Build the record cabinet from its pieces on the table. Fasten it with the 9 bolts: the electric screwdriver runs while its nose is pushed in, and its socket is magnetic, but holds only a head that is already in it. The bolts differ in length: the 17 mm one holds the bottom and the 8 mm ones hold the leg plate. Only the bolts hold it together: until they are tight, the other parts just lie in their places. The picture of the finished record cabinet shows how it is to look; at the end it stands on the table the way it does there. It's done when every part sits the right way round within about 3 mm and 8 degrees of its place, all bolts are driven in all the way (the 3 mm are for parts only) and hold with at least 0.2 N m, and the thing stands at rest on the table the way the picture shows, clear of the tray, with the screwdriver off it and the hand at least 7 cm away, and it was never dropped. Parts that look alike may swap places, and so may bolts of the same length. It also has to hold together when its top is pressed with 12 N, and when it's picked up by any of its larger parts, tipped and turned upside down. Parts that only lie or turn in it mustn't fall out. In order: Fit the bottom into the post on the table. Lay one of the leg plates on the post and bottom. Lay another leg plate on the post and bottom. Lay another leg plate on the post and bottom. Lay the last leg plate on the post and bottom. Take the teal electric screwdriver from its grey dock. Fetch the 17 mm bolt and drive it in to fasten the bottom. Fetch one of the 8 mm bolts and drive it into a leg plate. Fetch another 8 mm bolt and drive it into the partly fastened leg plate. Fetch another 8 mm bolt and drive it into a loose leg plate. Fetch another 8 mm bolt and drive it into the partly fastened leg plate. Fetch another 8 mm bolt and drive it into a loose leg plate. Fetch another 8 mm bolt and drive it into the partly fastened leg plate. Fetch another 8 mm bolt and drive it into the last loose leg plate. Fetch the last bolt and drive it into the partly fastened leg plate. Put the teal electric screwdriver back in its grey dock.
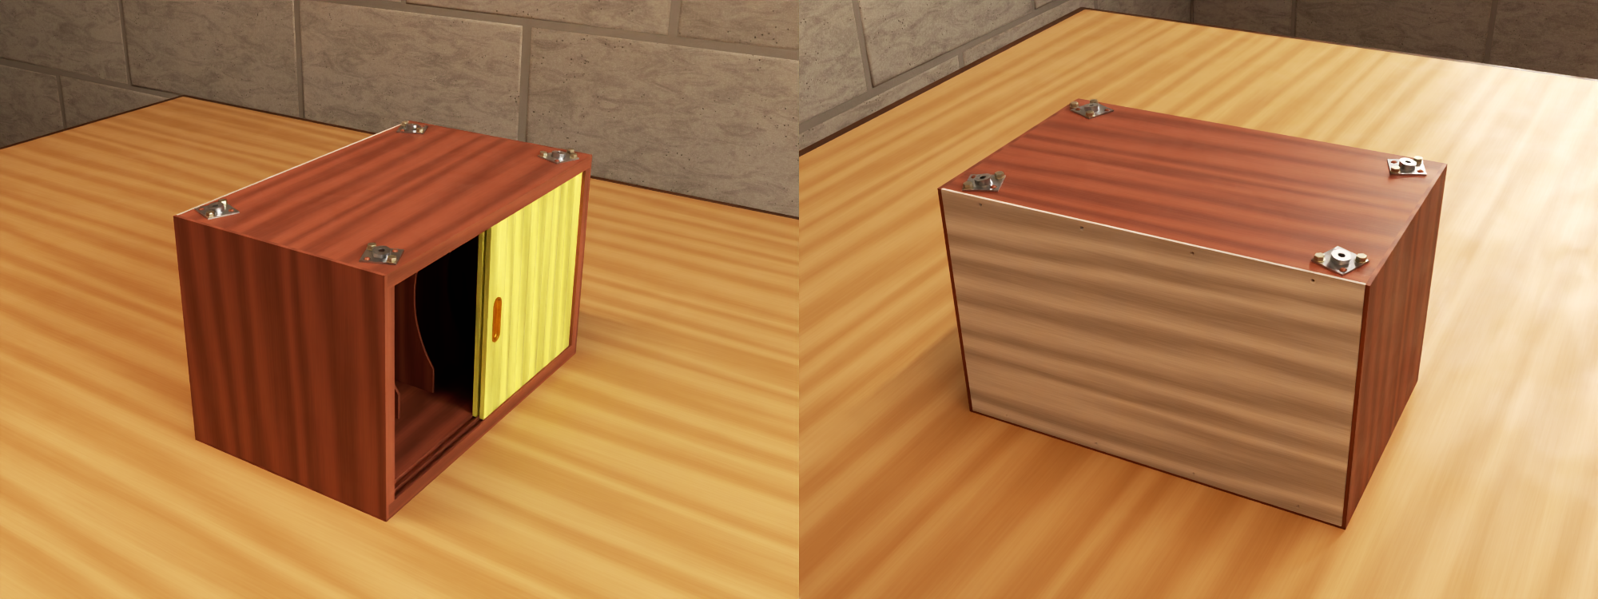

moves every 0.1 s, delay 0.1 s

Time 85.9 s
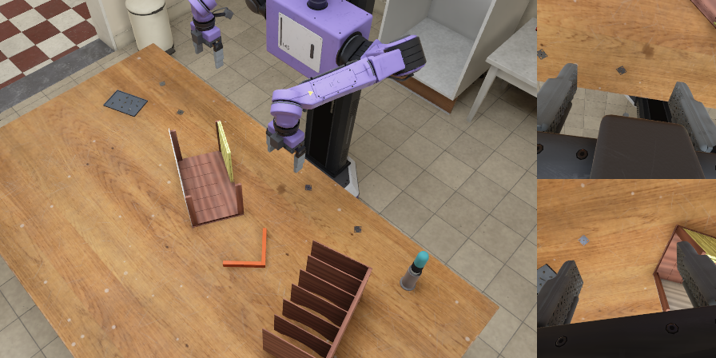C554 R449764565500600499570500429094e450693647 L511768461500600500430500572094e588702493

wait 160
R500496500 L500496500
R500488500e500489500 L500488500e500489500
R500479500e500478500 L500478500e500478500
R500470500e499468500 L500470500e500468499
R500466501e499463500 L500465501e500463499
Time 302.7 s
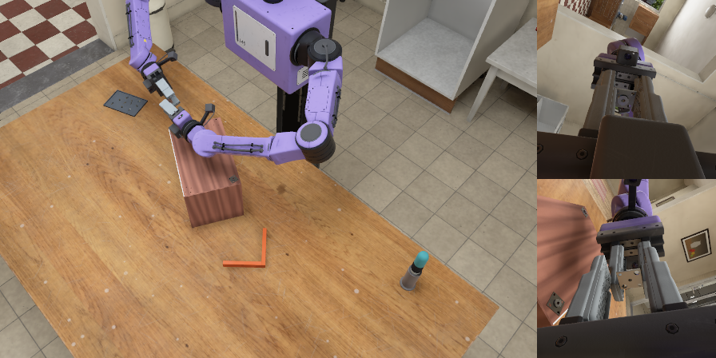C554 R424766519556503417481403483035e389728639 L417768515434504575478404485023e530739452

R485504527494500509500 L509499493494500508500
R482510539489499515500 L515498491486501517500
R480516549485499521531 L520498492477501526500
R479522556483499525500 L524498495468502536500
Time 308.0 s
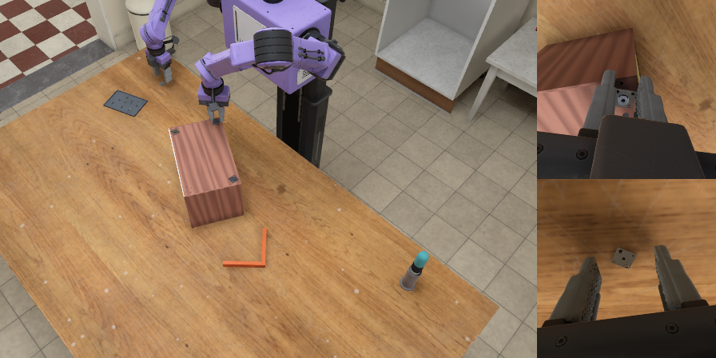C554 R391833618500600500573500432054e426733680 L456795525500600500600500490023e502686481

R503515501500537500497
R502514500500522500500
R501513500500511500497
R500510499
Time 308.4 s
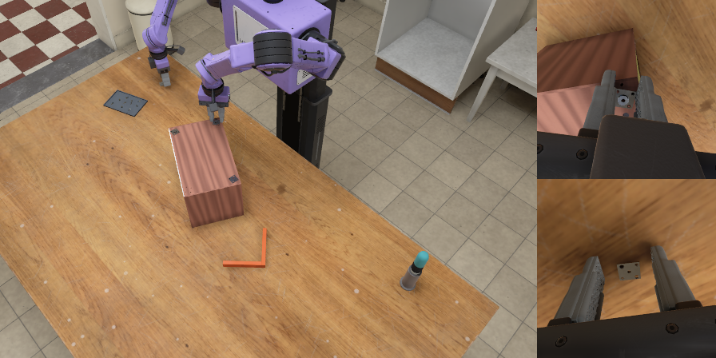C554 R393837619500600500534500406048e424734679 L456795525500600500600500490023e502687480

R501507500500501500497
R500504499
R500502500500500500497
hold
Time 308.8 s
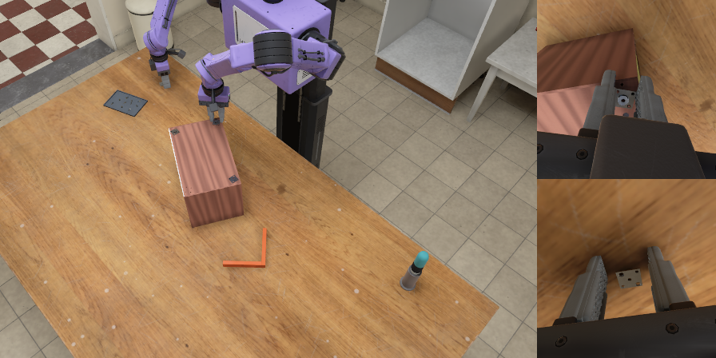C554 R393840618500600500531500405042e422734678 L456795525500600500600500490023e502687480

R500500500500500500497
hold
R500500500500500500497
hold
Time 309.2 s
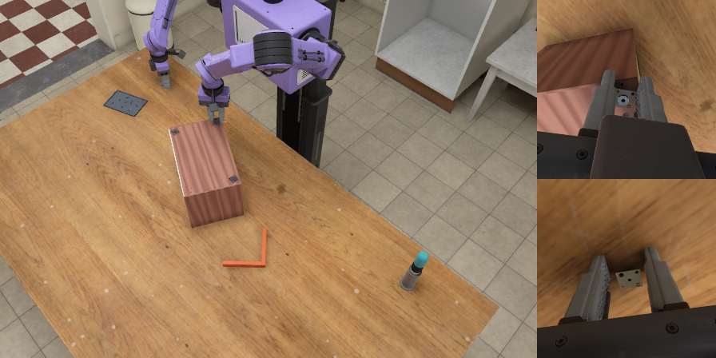C554 R393840618500600500531500405036e422734678 L456795525500600500600500490023e502687480

R500500500500500500497
hold
R500500500500500500497
hold
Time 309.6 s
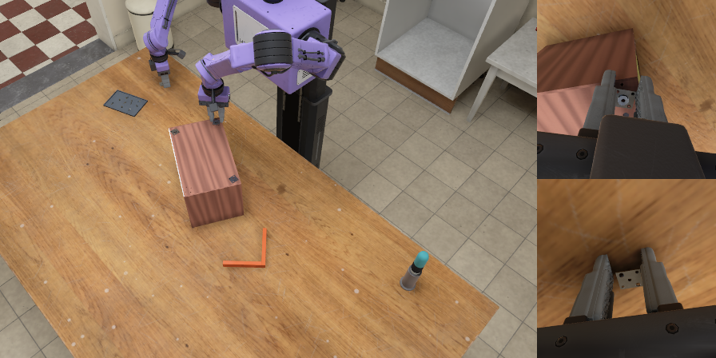C554 R393840618500600500531500405030e422734678 L456795525500600500600500490023e502687480

R500500500500500500497
hold
R501500500500500500497
hold
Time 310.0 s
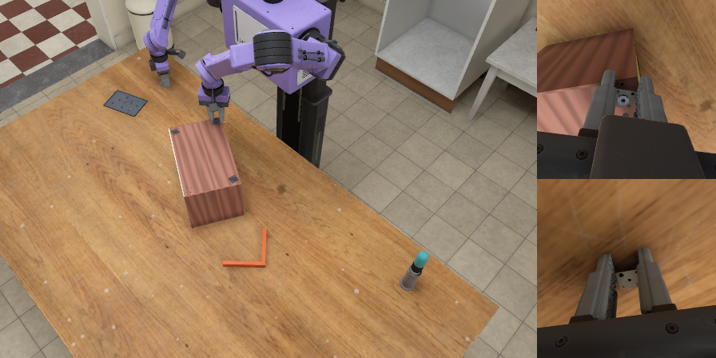C554 R393840618500600500531500405023e422734678 L456795525500600500600500490023e502687480

hold
R500500500
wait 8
L500501500500500500510
hold
hold
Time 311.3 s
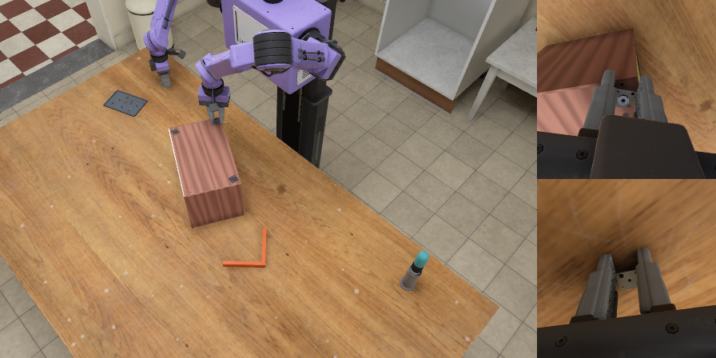C554 R393840618500600500531500405023e422734678 L456795525500600500600500490033e502687480

hold
L500500500
L500498500
L500495500500500500523
L500488500
L500483500
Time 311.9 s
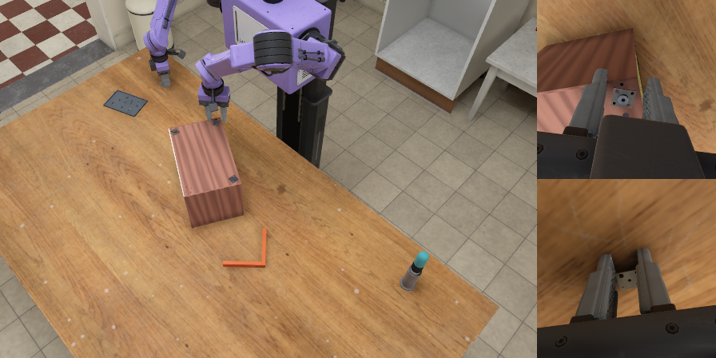C554 R393840618500600500531500405023e422734678 L456795525500600500600500490054e502686480

L500482500
L500485500
hold
hold
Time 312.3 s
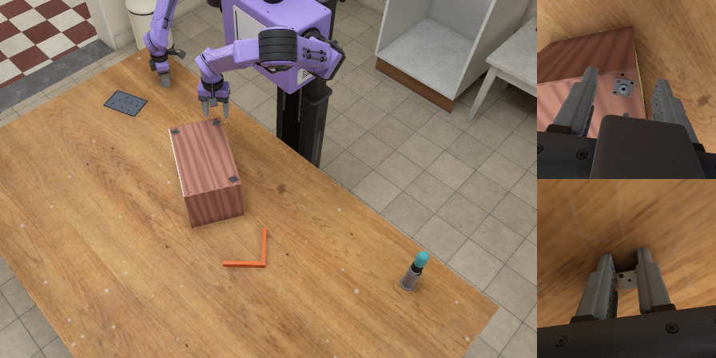C554 R393840618500600500531500405023e422734678 L456789525500600500600500490056e506684480

L500499500
hold
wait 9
R500498500 L500497500501497501500
R500495499499500500500 L499495500503492502500
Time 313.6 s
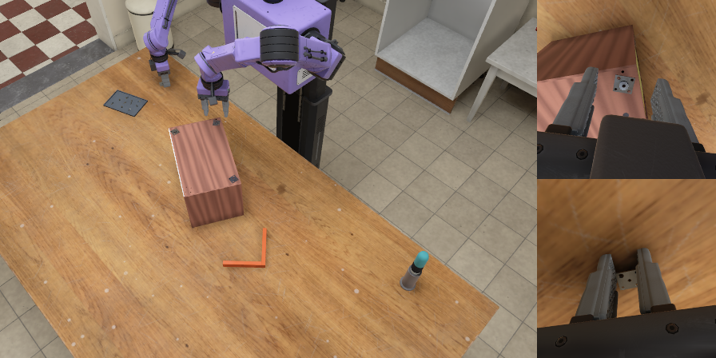C554 R393840618500600500531500405023e422734678 L456788525500600500600500491056e506684480

R502488495497502498500 L498491500507481505500
R504480489494505495500 L496489500512469507500
R507470478489510489500 L494488499517457508500e531494487
R510463467485514484500 L492488498522450507500
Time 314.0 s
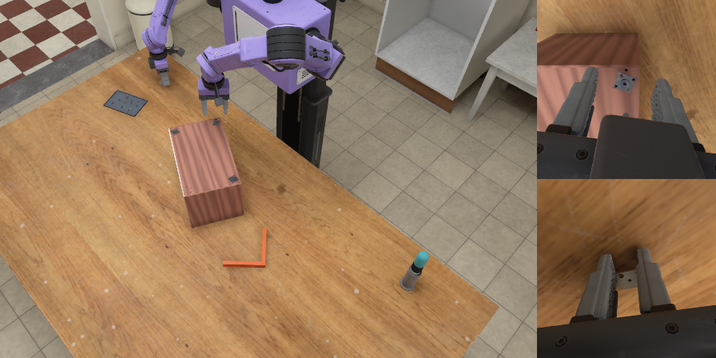C554 R394835616505600494526493404023e425734680 L455785525492599510598506520056e513681478

R513458456482516480500 L491489496526446505500
R514455449481517479500 L490489495529446503497
R515454445482516478500 L488490494531446500500
R514455443484515478500 L487490493533448498497
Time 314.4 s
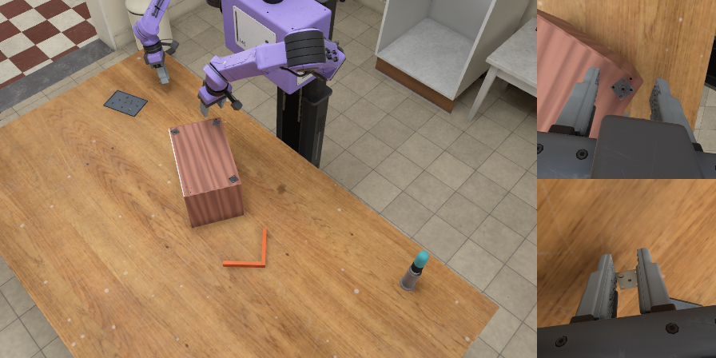C554 R398821601523593472504470405023e426735680 L452782524475592530568495573053e523682472

R515455442486514478500 L486491491535450495500
R515456442487513479500 L486491490538452493497
R516456442488512479500 L485492489540454490500
R516456442488511480500 L485491488542456488497
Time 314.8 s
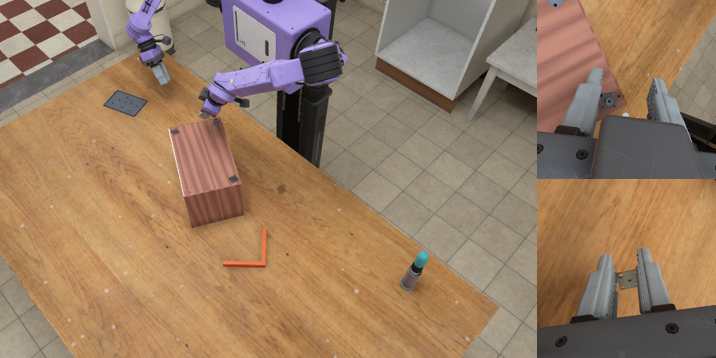C554 R403807582538580454481459411023e420735677 L447779522459578547518457588047e532689464

R516456442489510479500 L484491488544459486500
R516457442489509479500 L484492488546462484500
R516458442490509478500 L484493489548465482500e523558476
R515458442490508478500 L484493488549468480500
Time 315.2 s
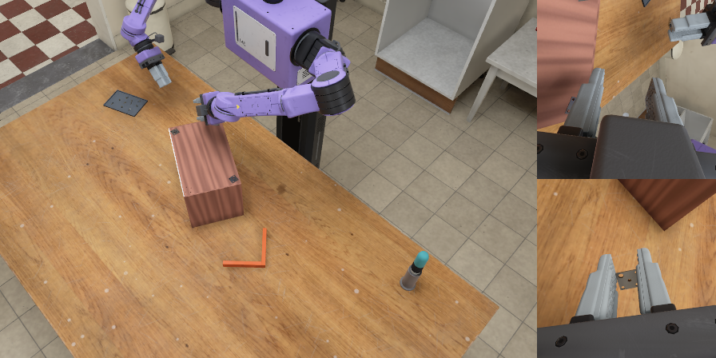C554 R408794566548566443464455418023e413735672 L442776518448561559478423560044e538700457

R516458442491508477500 L484493488550472479500
R517458441490508476500 L485492489551475478500
R517459441490507475500 L485493489553479477500
R516459441490507474500 L484493490554482476500
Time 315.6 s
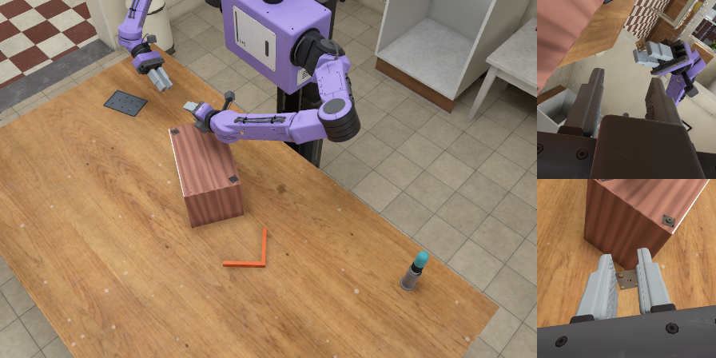C554 R413780547558546432446459426023e404733663 L437774514439538569447415499044e543717452

R517461442491506474500 L484493491554486475500
R517465443492505475500 L483493492552489476500
R517472449494503480500 L481493495545493480500
R516479456495502486500 L478494498535496484500
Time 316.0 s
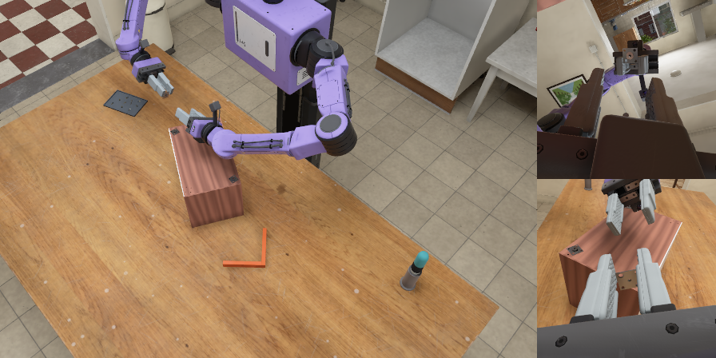C554 R419768528563522426432470433023e394731650 L432772511434512574432450447044e543730451

R513487467 L480496502522498491500
R510492478 L483498504512499495500
R506497488 L490499504
hold
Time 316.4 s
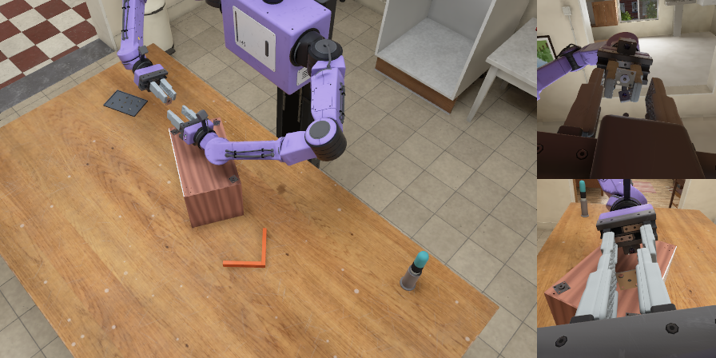C554 R423763517564514425429474435023e389731639 L425771511433500574428474435044e536735451

hold
R501500499500501500500 L500500500
hold
R500500500
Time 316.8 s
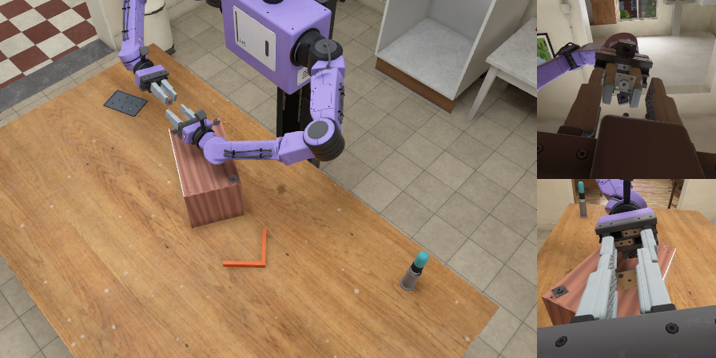C554 R423763517564514424428474435023e389731638 L425771512433500574429474435044e536736451

hold
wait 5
L500500500500500500497
L498500502
L496500504500499501497
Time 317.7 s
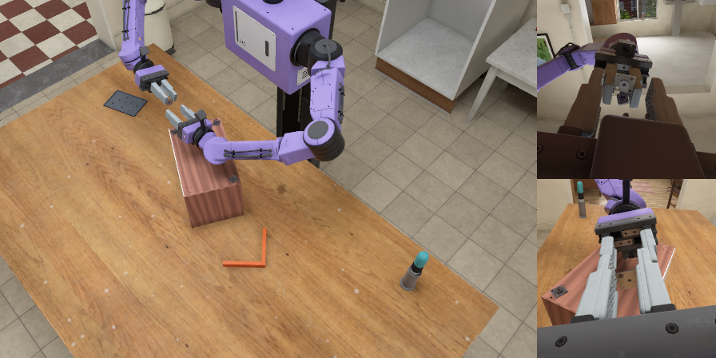C554 R423763517563514424428474435023e389731638 L425771512433500574429474435041e536736451

L493500508500498502500
L490500511500497502497
L490501512
L491500510501498501497
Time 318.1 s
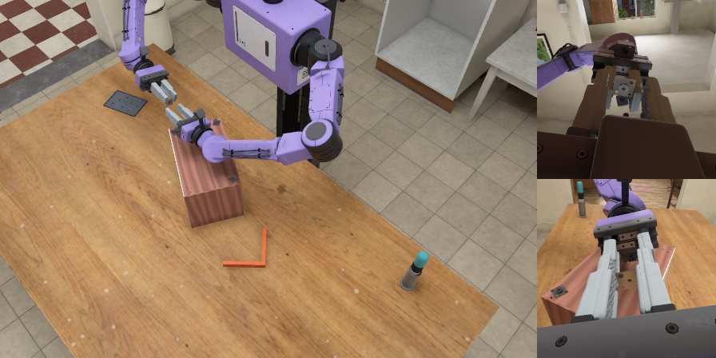C554 R423763517563514424428474435023e389731638 L422771514431499572431473434035e533738452

L493500507
L495500505
hold
hold
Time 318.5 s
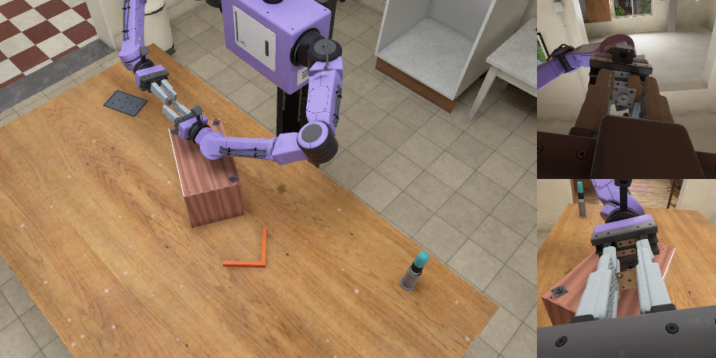C554 R423763517563514424428474435023e389731638 L420771516430498572431473432032e532739452

hold
L500500501500500500497
hold
L500500500500500500497
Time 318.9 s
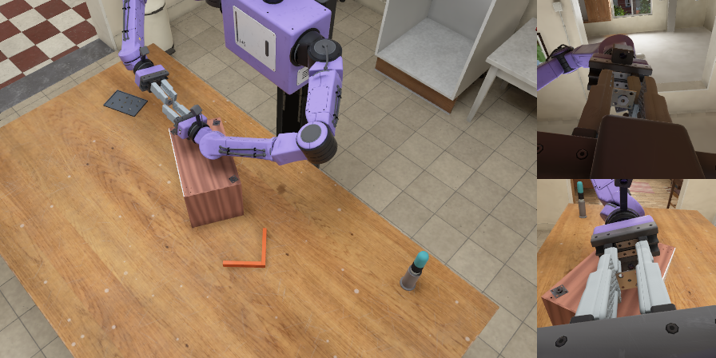C554 R423763517563514424428474435023e389731638 L419771517430498572432473432029e531739452

L500500500
L500500500500500500497
hold
L500500500500500500497
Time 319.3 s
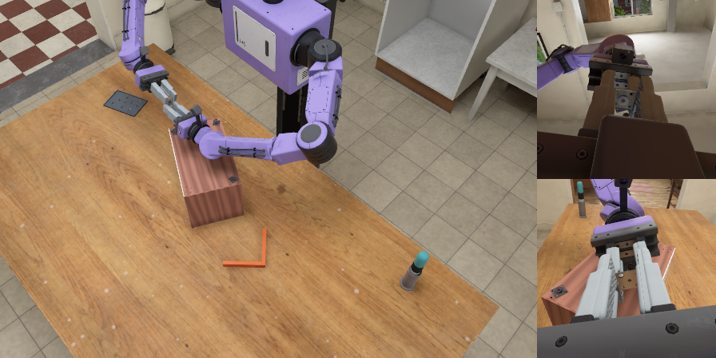C554 R423763517563514424428474435023e389731638 L419771517430498572432473432023e531740452

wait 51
R500500500500500500512
hold
hold
hold
R500499501
R498499503
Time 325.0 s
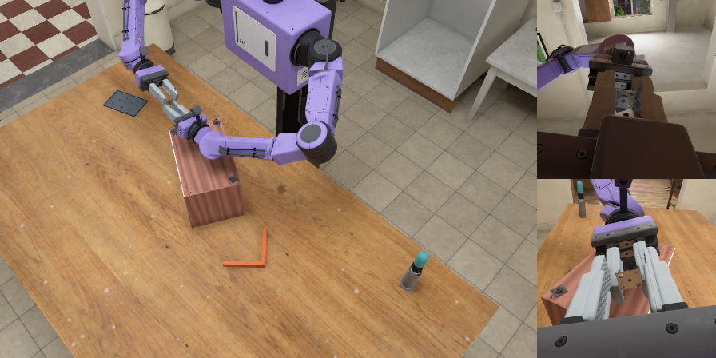C554 R423763517563514424428474435035e389731638 L419771517430498572432473432023e531740452

R495499507 L502499498
R490500513500499504500 L506499494
R484502520500498509500 L511499487
R478507528500496520500 L518498476
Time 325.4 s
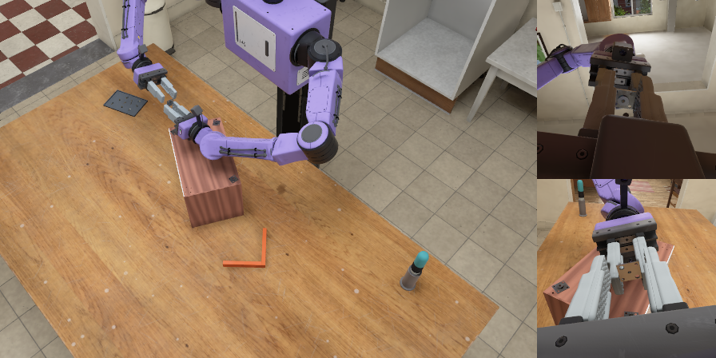C554 R420763520563516424430471435035e390730642 L421771515430498571432473432023e533739452

R472513535500493531540 L524498465499500500500
R467521542501490540540 L527499455496500499500e534485498
R462528547501487544540e516499528 L527501449491501497500
R459533551502484544500 L524505449483501493500
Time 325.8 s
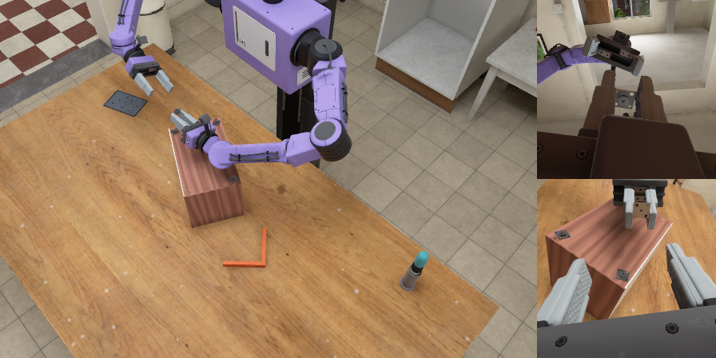C554 R410769533559540430452448430090e395727651 L429770502430501571431471433023e543734451

R457536553503482541500 L519508451474502488500
R456536554504481538500 L515509453467503485500
R456537555505480536500 L512511454462505482500
R456538555506479534500 L510513452460507481500
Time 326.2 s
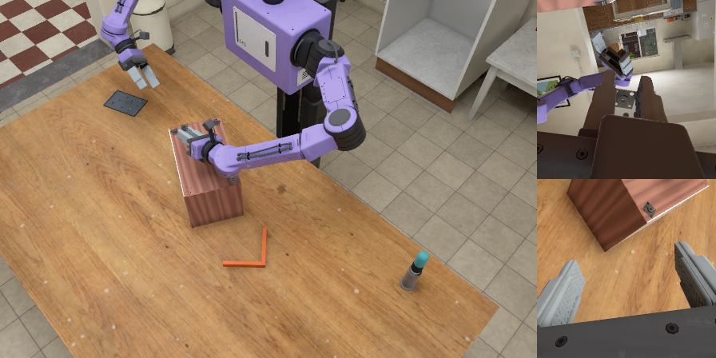C554 R396780550549566442493437423090e400730659 L435773487435533568425462446023e548721452

R456538555507477532500 L509514451459508480500
R456539555508476531500 L507514449459509479500
R456539554509474529500 L506513449460510478500
R457540554511472529500 L505512450461512477500
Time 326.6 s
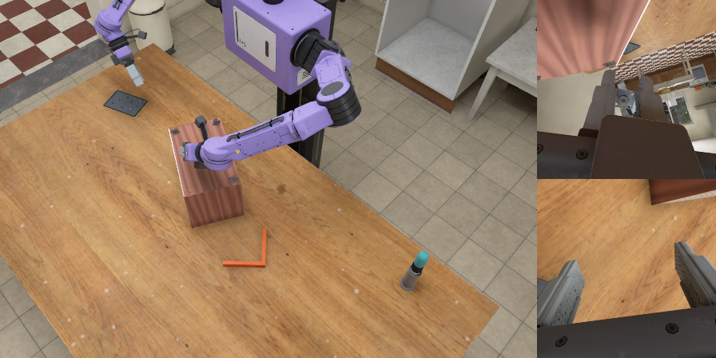C554 R382793567535584458535447422090e403732662 L438778471453573550412462472023e539702457

R457541554513470528500 L504511451462513476500
R458541553515467528500 L503510454463514475500e442467531
R461541550517465527500 L502510456466514475500
R466538543517466524500 L500511461471513478500
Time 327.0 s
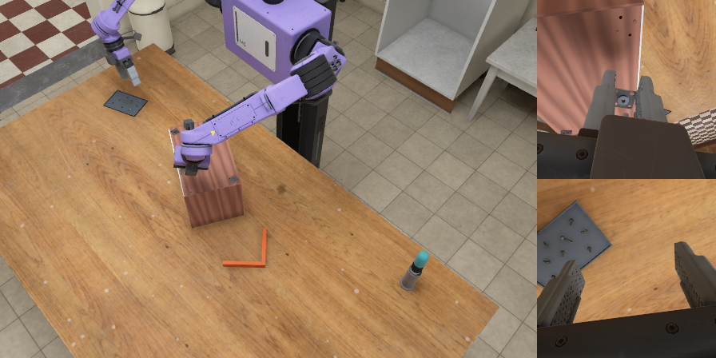C554 R370804582519596478568471433090e403732663 L439782458478594524403478495023e526692464

R473534535516470520500 L499513466477511482500
R481526524512479514500 L497512475485507488500
R489518515508487509500 L498510483491504493500
R495510508 L498506491
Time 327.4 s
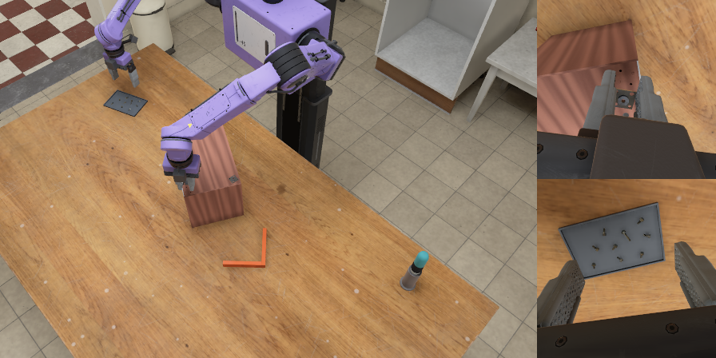C554 R361815593503600497589496455090e402732662 L439785448498600502400498509023e511690471

R498504503502497502500
hold
hold
hold
hold
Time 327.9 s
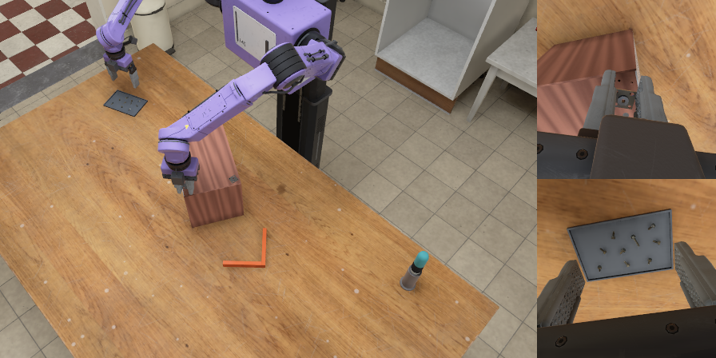C554 R360817595500600500591500459090e402732661 L438787446500600500400500510023e508691471

R501500500
hold
hold
hold
hold
hold
R500500500
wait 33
R500500500500500500497
R500500498499497500500 L500502501
R500500496497493500497 L500505502
